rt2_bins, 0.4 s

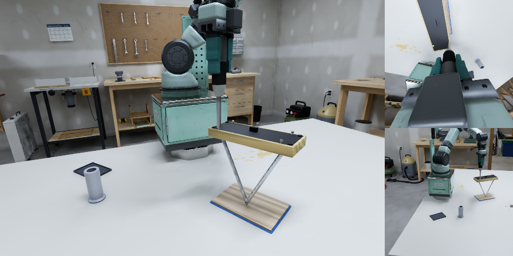R 352 -33 351, 1 -1 -100, 49 -87 2, 33. Camera 816 -258 370, -91 30 -30, 33 94 -4

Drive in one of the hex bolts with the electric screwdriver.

0 130 129 138 128 128 128 255
